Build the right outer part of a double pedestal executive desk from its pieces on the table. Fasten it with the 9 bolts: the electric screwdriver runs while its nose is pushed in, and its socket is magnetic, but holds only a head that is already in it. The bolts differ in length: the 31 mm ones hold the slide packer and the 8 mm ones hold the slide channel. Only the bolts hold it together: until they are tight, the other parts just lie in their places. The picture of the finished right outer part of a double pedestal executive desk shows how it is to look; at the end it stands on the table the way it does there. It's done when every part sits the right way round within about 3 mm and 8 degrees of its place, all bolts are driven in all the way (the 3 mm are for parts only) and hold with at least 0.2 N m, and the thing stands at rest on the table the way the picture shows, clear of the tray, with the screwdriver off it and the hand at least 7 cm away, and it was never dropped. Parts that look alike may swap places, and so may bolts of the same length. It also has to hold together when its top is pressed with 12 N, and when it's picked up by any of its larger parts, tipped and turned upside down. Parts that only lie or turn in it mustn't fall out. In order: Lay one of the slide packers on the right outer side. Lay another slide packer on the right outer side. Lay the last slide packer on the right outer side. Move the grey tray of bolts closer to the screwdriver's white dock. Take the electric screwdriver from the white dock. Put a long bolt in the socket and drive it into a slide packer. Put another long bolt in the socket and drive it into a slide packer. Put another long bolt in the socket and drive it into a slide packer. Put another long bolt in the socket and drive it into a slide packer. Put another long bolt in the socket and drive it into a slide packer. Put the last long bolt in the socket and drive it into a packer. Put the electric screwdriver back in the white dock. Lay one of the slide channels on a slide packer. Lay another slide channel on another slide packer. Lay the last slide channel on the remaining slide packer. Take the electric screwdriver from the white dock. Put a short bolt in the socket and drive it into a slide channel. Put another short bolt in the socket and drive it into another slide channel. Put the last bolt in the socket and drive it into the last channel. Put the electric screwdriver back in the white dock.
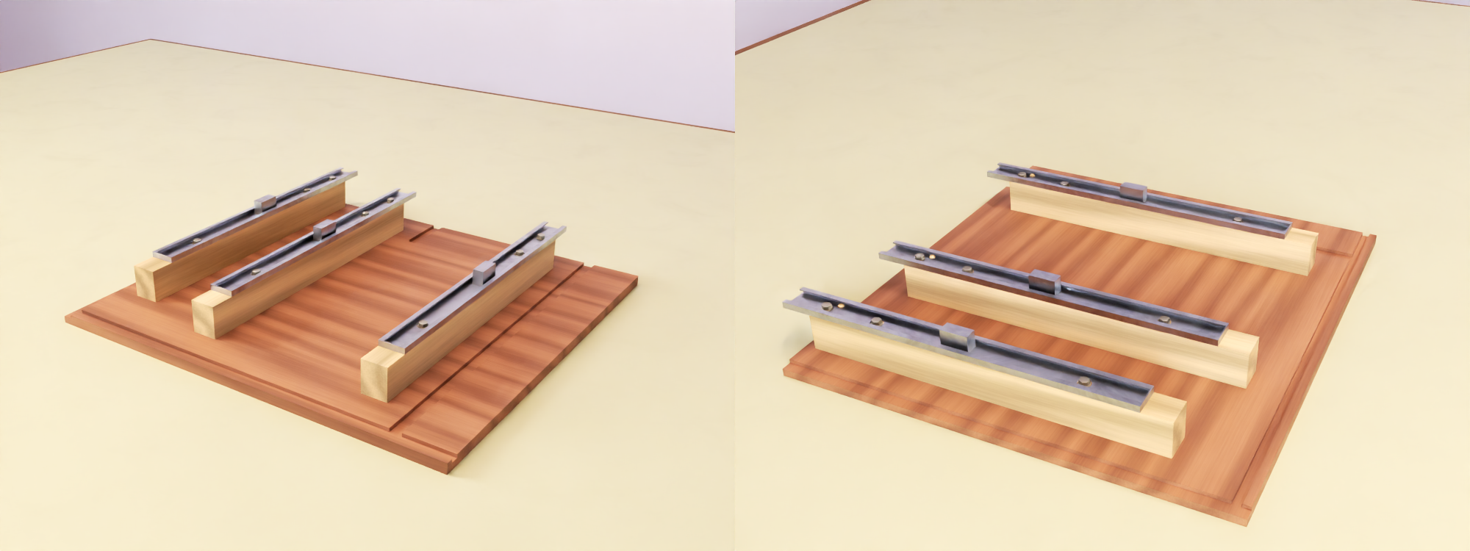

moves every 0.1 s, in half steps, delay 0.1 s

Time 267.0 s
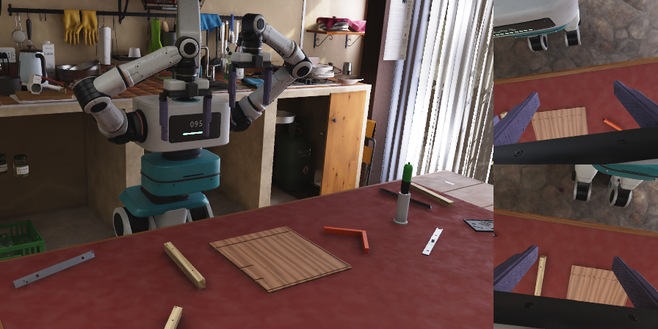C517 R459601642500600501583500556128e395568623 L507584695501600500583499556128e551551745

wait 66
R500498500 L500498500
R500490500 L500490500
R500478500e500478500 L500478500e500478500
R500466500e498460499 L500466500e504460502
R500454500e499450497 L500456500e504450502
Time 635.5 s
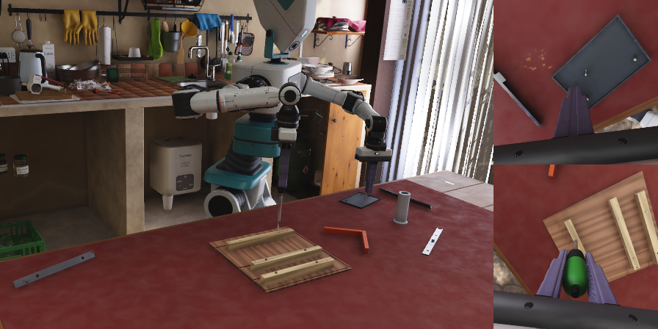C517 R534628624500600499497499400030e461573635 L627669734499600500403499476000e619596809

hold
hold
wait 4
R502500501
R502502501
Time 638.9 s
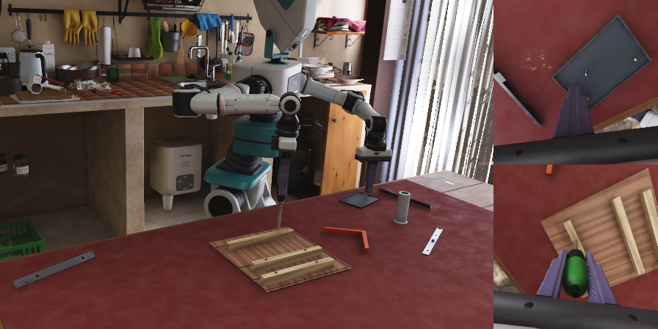C517 R534635625499600499497499400030e461572635 L627669734499600500403499476000e619596809

R500502500
R500502500
hold
hold
hold
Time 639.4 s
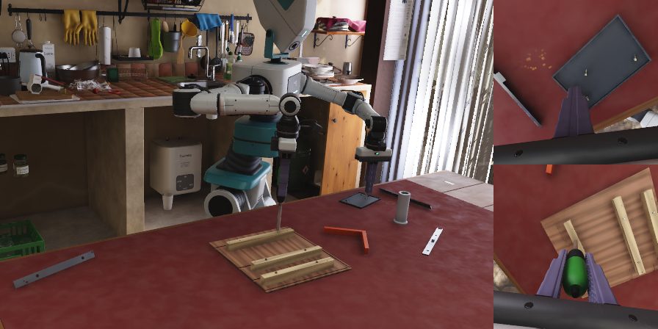C517 R534635625499600499497499400030e461572635 L627669734499600500403499476000e619596809

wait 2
R500500500
R500496500
hold
R500496500
R500498500
R501500498
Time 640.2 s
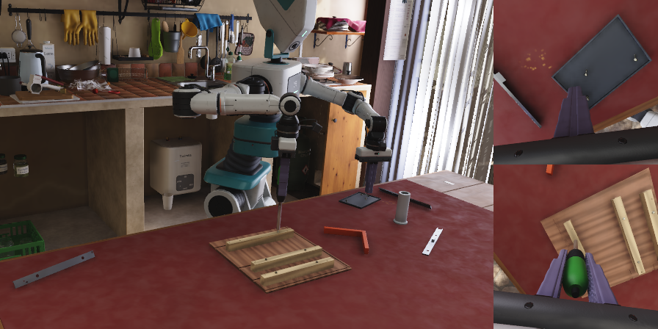C517 R534635625499600499497499400030e461572635 L627669734499600500403499476000e619596809

R500502500
R500502500
R500502500
hold
hold
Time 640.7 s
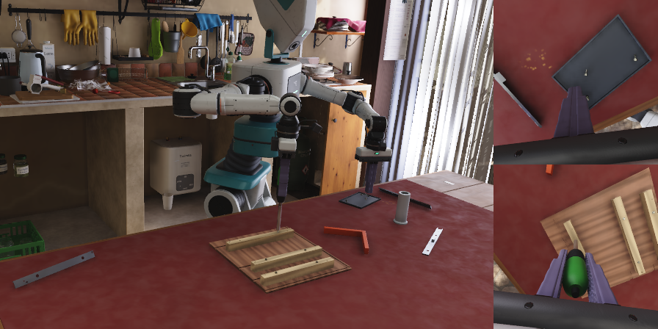C517 R534635625499600499497499400030e461572635 L627669734499600500403499476000e619596809

hold
hold
hold
R500498500
R500496500
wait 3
R500502500
hold
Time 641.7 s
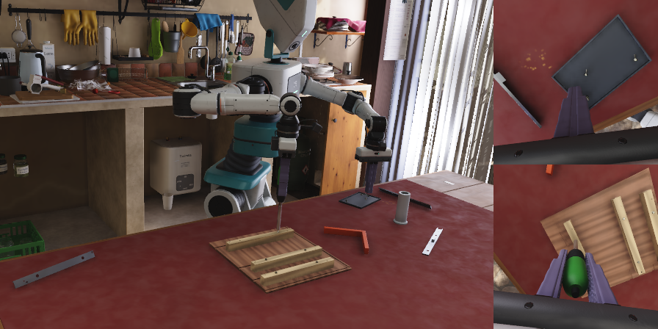C517 R534635625499600499497499400030e461572635 L627669734499600500403499476000e619596809

R499502502
hold
hold
hold
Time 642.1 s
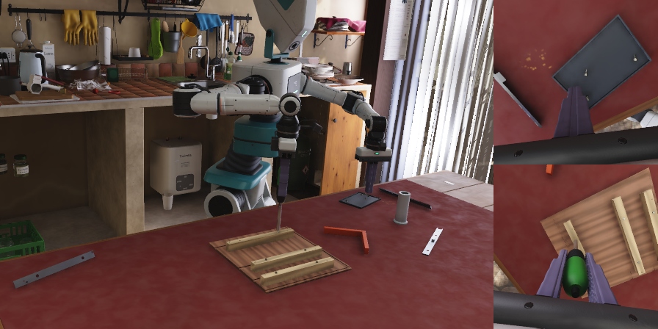C517 R534635625499600499497499400030e461572635 L627669734499600500403499476000e619596809

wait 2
R500506500
R500508500
R500508500500500500500
hold
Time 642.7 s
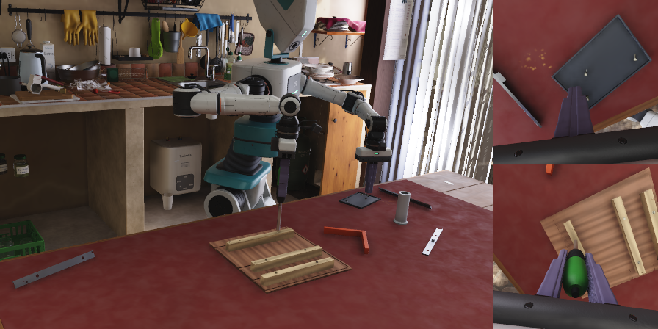C517 R534636625499600499497499400030e461572635 L627669734499600500403499476000e619596809

R500508500
hold
hold
hold
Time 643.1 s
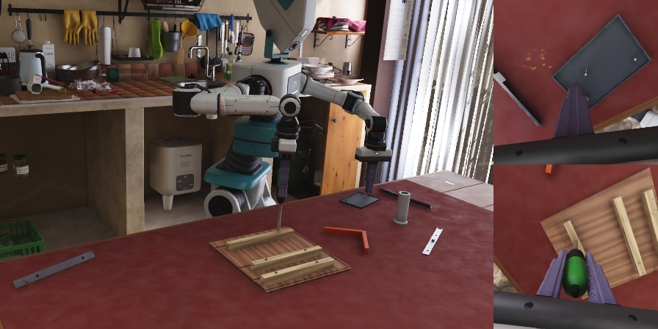C517 R534636625499600499497499400030e461572635 L627669734499600500403499476000e619596809

hold
hold
hold
hold
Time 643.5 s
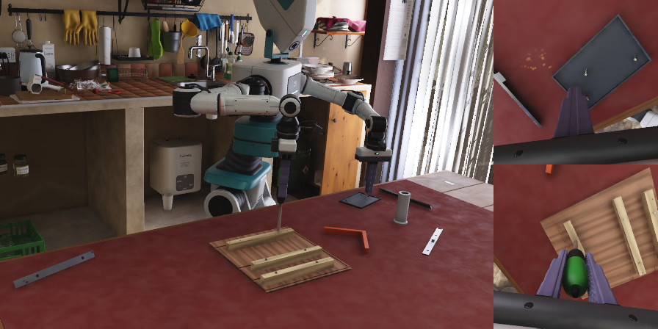C517 R534636625499600499497499400030e461572635 L627669734499600500403499476000e619596809

Re501456503
hold
R500508500
hold
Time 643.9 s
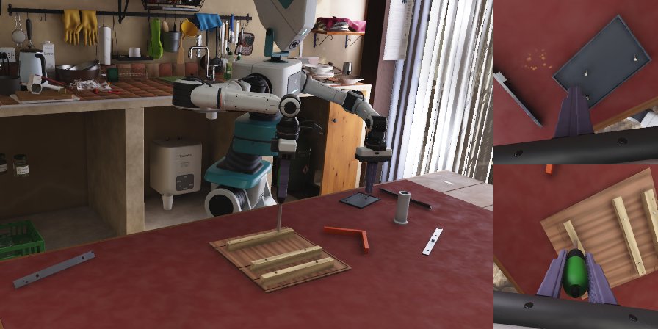C517 R534636625499600499497499400030e461566635 L627669735499600500403499476000e619595809

hold
R498506499
R498508499
hold
